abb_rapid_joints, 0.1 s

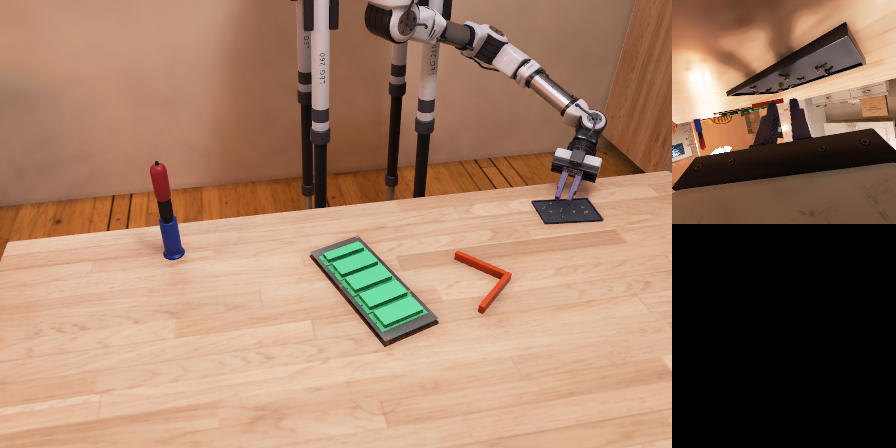R joints -116 70 107 82 -139 -63 -82, 554 374 41, 66 -58 -47, 66 75 -1, 17. Torso joints 688. Base. Camera 1691 -447 894, -79 17 -59, 21 98 0
MoveAbsJ [-115.8,70.0,107.3,81.7,-138.8,-63.3,-82.1], vmax, fine, tool0;
g_MoveTo 17.1;
Set_torso [688.0];
Set_base [0.0,0.0,0.0];

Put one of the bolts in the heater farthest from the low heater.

MoveAbsJ [-115.3,68.6,107.5,79.8,-138.4,-63.3,-80.8], vmax, fine, tool0;
Set_base [0.3,0.3,0.0];
